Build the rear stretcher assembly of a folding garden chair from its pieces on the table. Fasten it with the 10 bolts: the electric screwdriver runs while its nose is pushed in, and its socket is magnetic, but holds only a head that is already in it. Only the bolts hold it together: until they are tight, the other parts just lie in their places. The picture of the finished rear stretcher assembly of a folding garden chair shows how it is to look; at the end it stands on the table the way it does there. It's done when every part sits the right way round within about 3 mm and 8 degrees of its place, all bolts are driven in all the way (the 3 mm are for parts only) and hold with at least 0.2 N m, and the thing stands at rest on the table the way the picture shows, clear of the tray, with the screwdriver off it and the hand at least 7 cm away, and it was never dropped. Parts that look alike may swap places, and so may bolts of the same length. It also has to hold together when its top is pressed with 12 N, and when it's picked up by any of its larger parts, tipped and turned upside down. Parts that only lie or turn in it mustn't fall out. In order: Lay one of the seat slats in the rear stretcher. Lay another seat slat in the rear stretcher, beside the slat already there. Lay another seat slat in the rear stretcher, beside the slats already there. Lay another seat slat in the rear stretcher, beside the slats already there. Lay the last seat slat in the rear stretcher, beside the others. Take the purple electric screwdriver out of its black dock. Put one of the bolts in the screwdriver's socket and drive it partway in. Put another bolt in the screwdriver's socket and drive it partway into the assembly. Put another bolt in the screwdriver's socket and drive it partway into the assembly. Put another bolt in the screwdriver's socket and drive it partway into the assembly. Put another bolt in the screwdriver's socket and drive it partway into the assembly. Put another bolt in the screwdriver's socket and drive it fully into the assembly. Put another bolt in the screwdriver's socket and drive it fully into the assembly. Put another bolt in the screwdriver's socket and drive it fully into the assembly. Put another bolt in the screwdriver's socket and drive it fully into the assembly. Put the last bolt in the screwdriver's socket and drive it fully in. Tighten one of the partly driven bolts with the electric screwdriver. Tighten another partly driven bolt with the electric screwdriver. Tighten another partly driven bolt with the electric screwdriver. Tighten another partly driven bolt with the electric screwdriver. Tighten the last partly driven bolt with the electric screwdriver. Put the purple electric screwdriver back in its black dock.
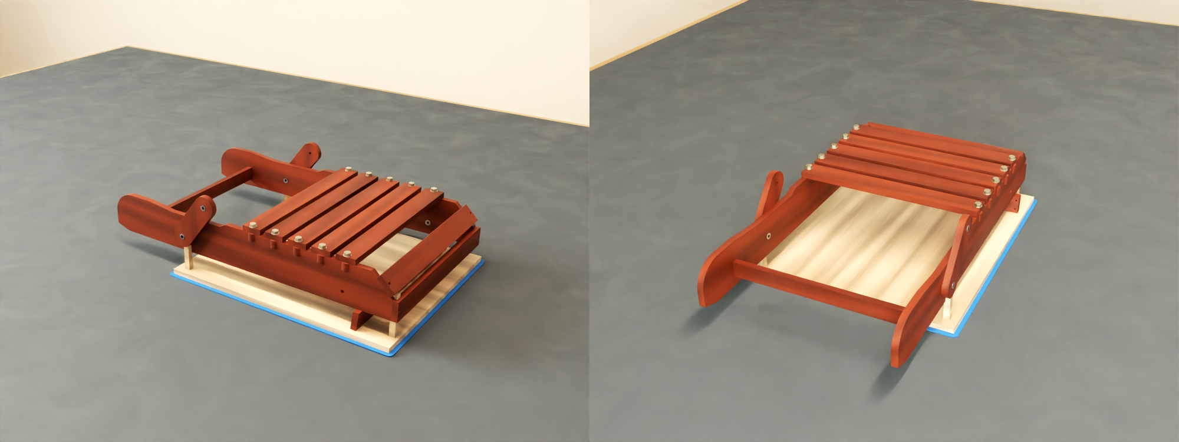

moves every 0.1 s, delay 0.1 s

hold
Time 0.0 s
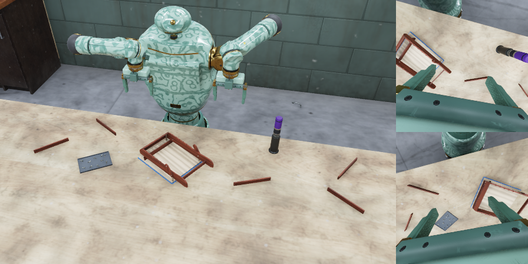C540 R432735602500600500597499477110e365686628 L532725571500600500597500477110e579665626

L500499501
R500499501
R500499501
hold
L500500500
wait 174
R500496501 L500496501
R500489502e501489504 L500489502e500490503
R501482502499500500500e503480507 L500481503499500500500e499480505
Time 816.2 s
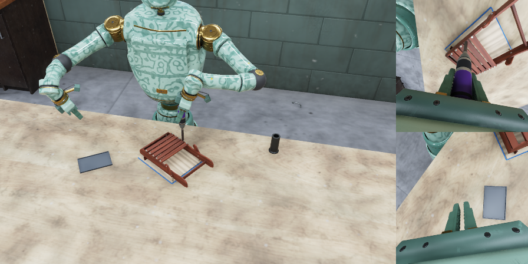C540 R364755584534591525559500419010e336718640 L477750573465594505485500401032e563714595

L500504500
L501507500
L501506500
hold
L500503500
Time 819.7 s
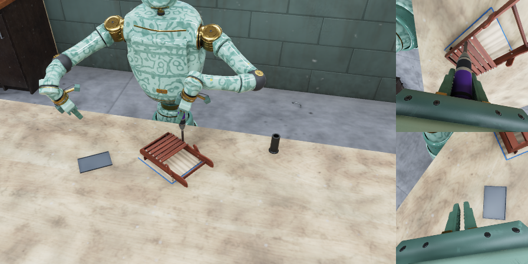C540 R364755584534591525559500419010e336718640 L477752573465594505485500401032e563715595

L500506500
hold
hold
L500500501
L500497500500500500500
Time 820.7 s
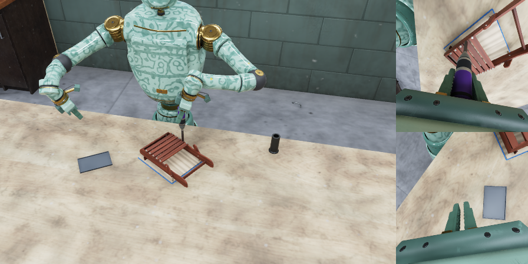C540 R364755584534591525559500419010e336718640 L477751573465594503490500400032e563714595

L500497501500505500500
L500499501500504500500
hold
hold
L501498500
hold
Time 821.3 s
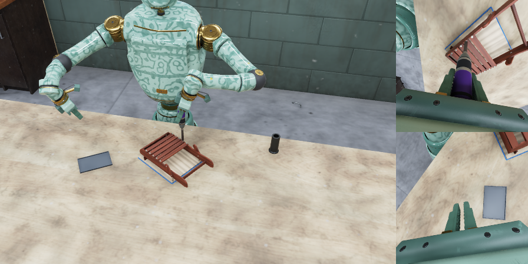C540 R364755584534591525559500419010e336718640 L477750573465594505485500401032e563713594

hold
hold
hold
hold
hold
hold
L500499501
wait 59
L499498502
L496494505
L493492508
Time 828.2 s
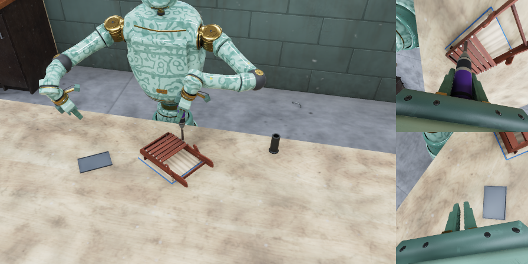C540 R364755584534591525559500419010e336718640 L477749573465594505485500401032e563713594

L491495511e494503497
L491498511
L494501507
L498503503
L500503501
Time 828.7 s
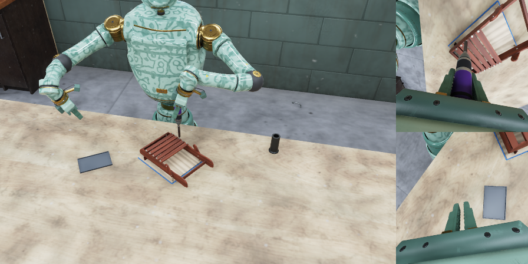C540 R364755584534591525559500419010e336717640 L473749578465594505485500401032e560714593

L501502500
L500501500
L499501500
hold
L500500500
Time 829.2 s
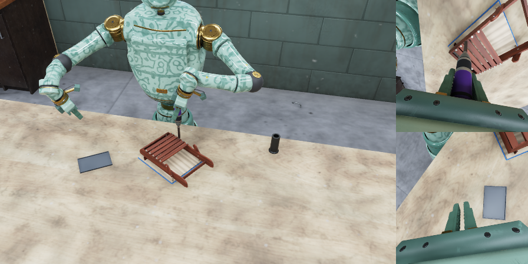C540 R364755584534591525559500419010e336717640 L473750577465594505485500401032e560715593

L501501500
L502501501
hold
L500501501
hold
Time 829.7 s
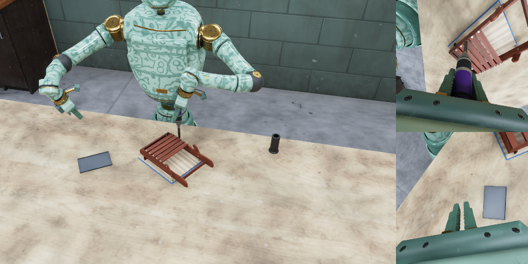C540 R364755584534591525559500419010e336717640 L473750577465593505485500401032e560715593

L499502500500500500500
L500506500
L500508501
L500507500
hold
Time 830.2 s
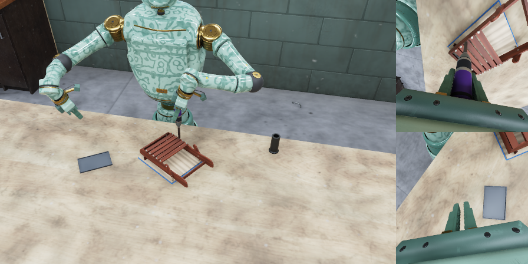C540 R364755584534591525559500419010e336717640 L473751577465594505485499401032e560716593

hold
hold
hold
hold
hold
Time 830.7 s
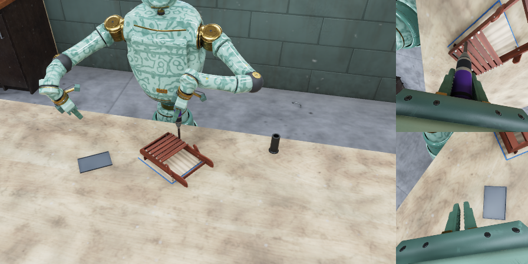C540 R364755584534591525559500419010e336717640 L473752577465594505485500401032e560716593

hold
hold
L500503501
hold
hold
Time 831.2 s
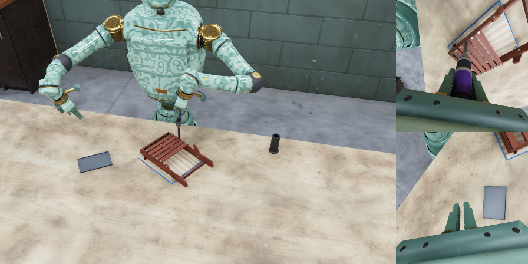C540 R364755584534591525559500419010e336717640 L473752577465594505485499401032e560716594

L500504500
hold
hold
hold
hold
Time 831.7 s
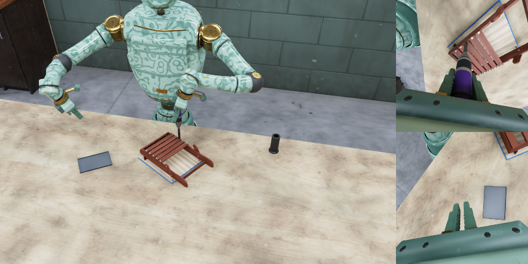C540 R364755584534591525559500419010e336717640 L473752577465594505485500401032e560716594

hold
hold
L500504500
hold
hold
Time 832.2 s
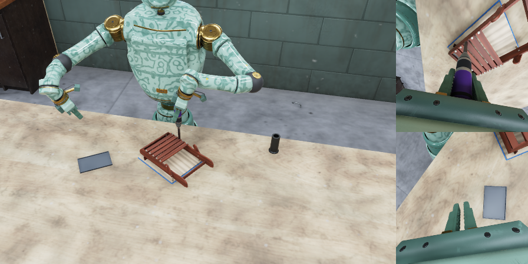C540 R364755584534591525559500419010e336717640 L473752577465594505485500401032e560716594

L500503501
hold
hold
hold
hold
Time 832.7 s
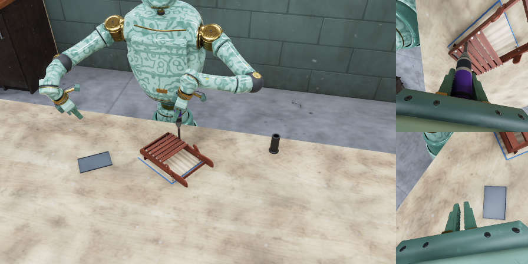C540 R364755584534591525559500419010e336717640 L473752577465594505485499401032e560716594

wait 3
L500500501
L500499501
L500503500
L500506500
L500506500
L500503501
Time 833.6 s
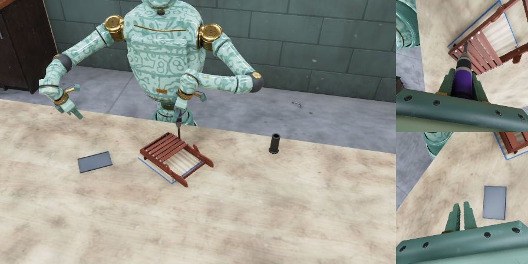C540 R364755584534591525559500419010e336717640 L473752577465593505485500401032e560716594

L500500501
L500498501500499500500
L500498500500497500500
L500498500500495500500
L501496501
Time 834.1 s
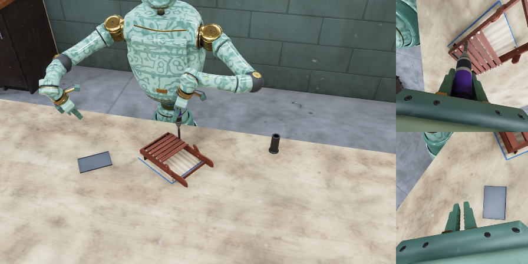C540 R364755584534591525559500419010e336717640 L473751577465594504487500401032e560716594

L501494501500500500500
L501494501500503500500
L500497501500505500500
hold
hold
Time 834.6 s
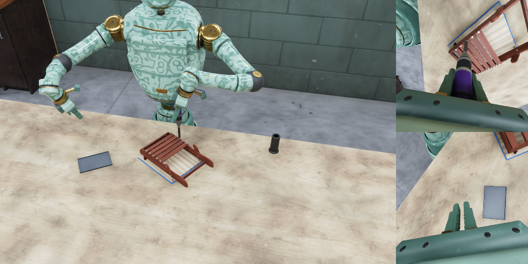C540 R364755584534591525559500419010e336717640 L473750578465593504486500401032e560715593

hold
hold
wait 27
L499497502
L497494505
L493493508
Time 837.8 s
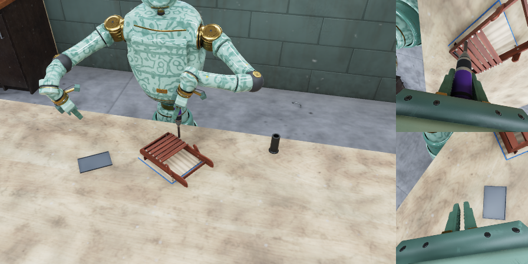C540 R364755584534591525559500419010e336717640 L472749578465593505485500401032e560715593

L490495511
L491499510
L495502505
L499503502
L500503500
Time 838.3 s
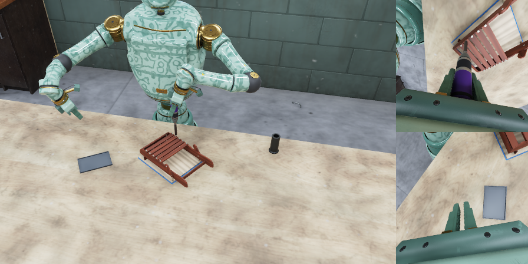C540 R364755584534591525559500419010e336717640 L469749582465593505485500401032e557715591

L500502500
L500501500
L500501500
hold
hold
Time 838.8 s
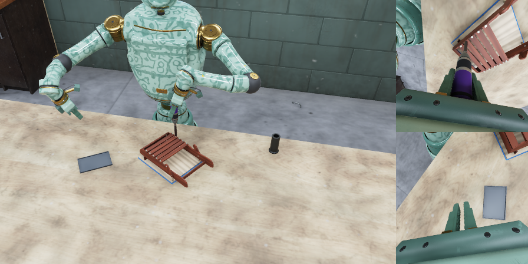C540 R364755584534591525559500419010e336717640 L468750582465593505485500401032e557715591

L501499500
L502498501
L501498502
L500499502
L499499501
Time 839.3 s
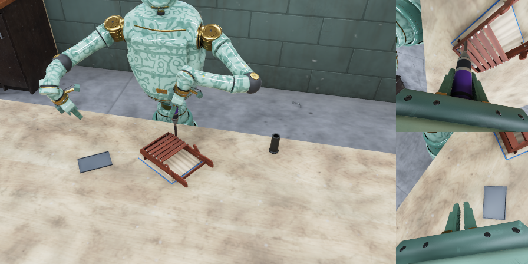C540 R364755584534591525559500419010e336717640 L469750582464593505486499401032e558716592

L499500501
L500504501
L501506501
L501505500
L501504500
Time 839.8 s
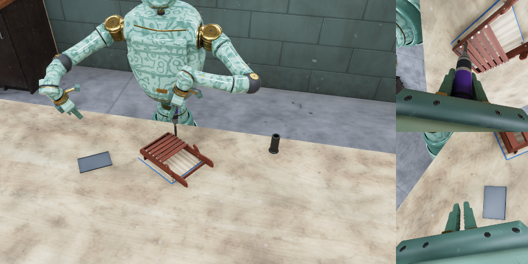C540 R364755584534591525559500419010e336717640 L468751582465593504485499401032e557716592

hold
hold
hold
L500504501
hold
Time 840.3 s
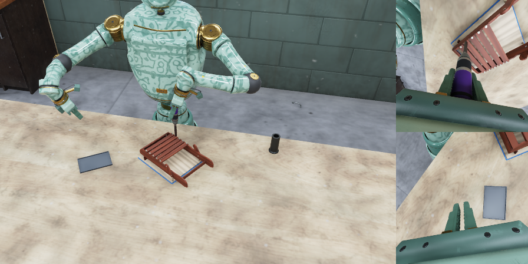C540 R364755584534591525559500419010e336717640 L469751582464593504486499401032e558716592

hold
hold
hold
hold
hold
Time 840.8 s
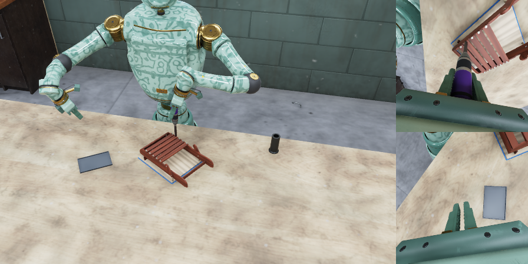C540 R364755584534591525559500419010e336717640 L469752582465593504486499401032e557716592

hold
hold
L500504501
hold
L500504500
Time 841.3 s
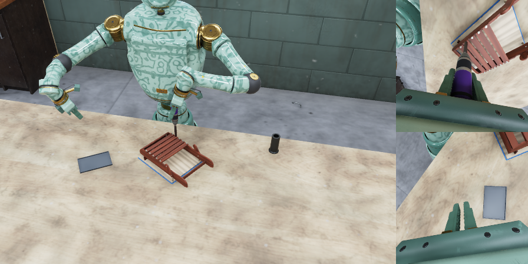C540 R364755584534591525559500419010e336717640 L468752582465593504486499401032e557717592

hold
hold
hold
hold
hold
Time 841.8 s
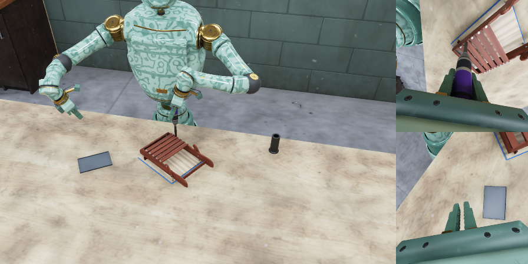C540 R364755584534591525559500419010e336717640 L468752582465593505486499401032e557717592

hold
hold
hold
hold
hold
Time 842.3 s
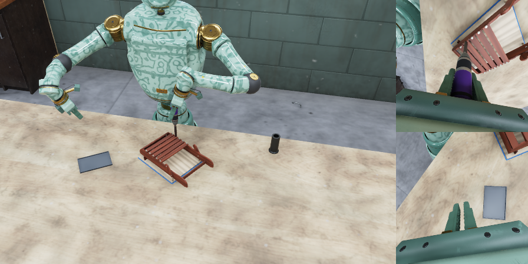C540 R364755584534591525559500419010e336717640 L468752582465593505486499401032e557717592

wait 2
L501502501
L501499501
hold
L500505500
L500507500
hold
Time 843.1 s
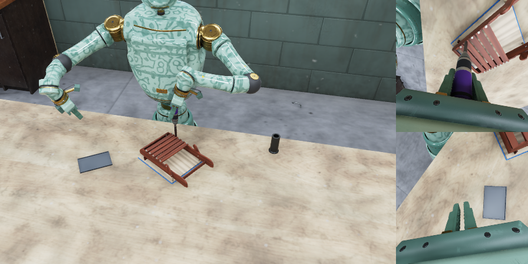C540 R364755584534591525559500419010e336717640 L469752582465593505486499401032e557717592

L501502501
L501499501
L500497501500499500500
L500498500500496499500
L500498500500495500500
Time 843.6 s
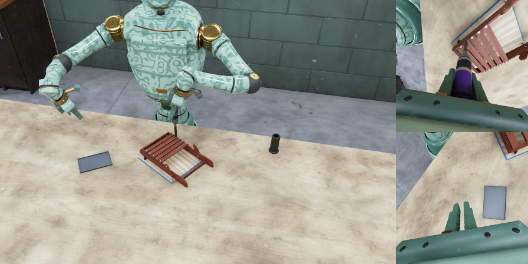C540 R364755584534591525559500419010e336717640 L469751582464593504486499401032e558716592

L500495501
L500493501500501500500
L500495501500504499500
L500499501500505500500
hold
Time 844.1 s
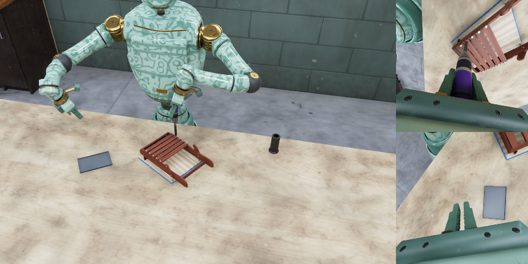C540 R364755584534591525559500419010e336717640 L468750582465594504488499401032e557715591

L501499500
hold
hold
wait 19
L499498502
L497494505
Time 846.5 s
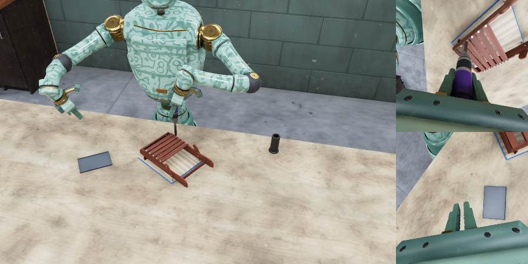C540 R364755584534591525559500419010e336717640 L468750582465593505486500401032e557715591

L494491507
L491494510
L490498511
L494501507
L499503502
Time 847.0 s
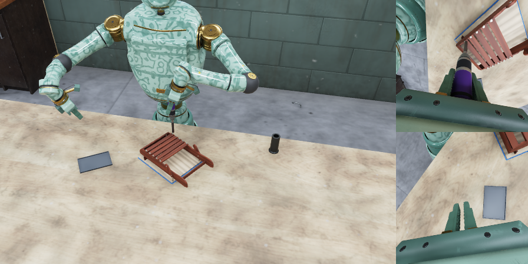C540 R364755584534591525559500419010e336717640 L465748586465593505486499401032e554714589

L501503501
L501502500
L500502500
hold
L500500500
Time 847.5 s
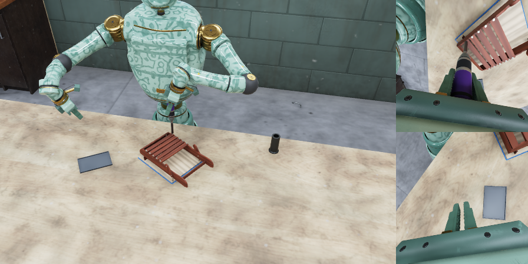C540 R364755584534591525559500419010e336717640 L464750586465593505486500401032e554716589

hold
L501499500
L502499501
L501500502
L500500502
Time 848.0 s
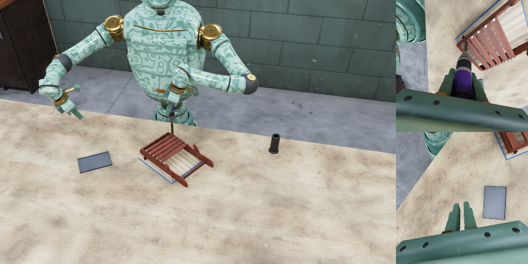C540 R364755584534591525559500419010e336717640 L464750586464593505486500401032e554716590

L499500501
L499501500
L500505500
L501508500
Le500508503
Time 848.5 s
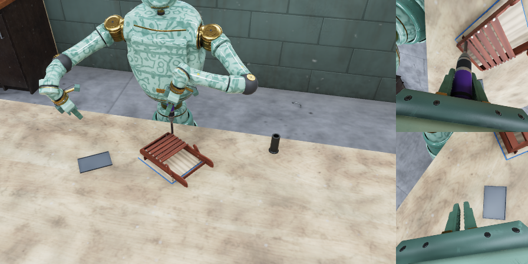C540 R364755584534591525559500419010e336717640 L464751586465593505486499401032e554716589

hold
hold
hold
hold
L501504500
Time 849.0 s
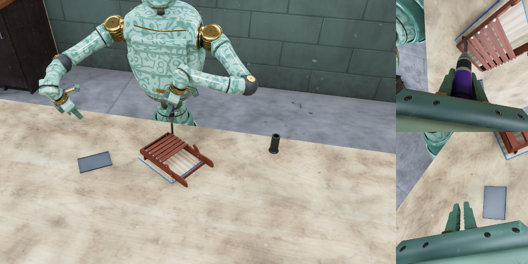C540 R364755584534591525559500419010e336717640 L464751586464593505486499401032e554718590

hold
L500503501
hold
hold
L500503500
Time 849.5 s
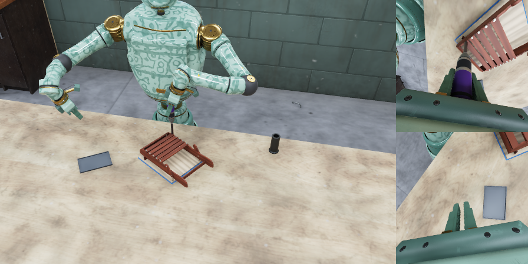C540 R364755584534591525559500419010e336717640 L464752586464593504486499401032e554718590

hold
hold
L501503500
hold
hold
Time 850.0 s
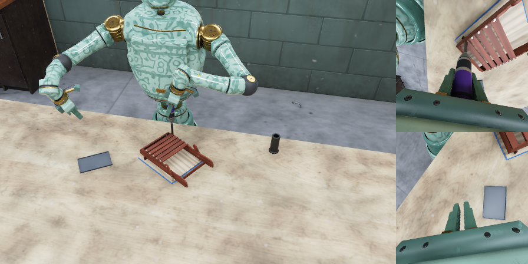C540 R364755584534591525559500419010e336717640 L464752586464593505486499401032e554718590

hold
L500504500
hold
hold
L501503501
